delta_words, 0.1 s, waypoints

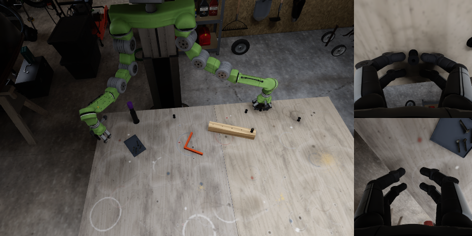R -543 1148 697, -1 100 0, 89 1 -46, 28, tips 18 -22 147, 18 22 147, -18 22 147, -18 -22 147. L 532 1282 986, 0 100 1, -99 0 13, 26, tips 18 21 130, 18 -21 131, -18 -21 130, -18 21 131. Base. Camera 1286, -5 81 58, 100 7 0

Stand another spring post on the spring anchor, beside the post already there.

R left 1 tipaway 0t500500500i500500500m500500500r500500500 L right 0 tipaway 0 close 3t500498500i500503500m500503500r500497500 B500500500
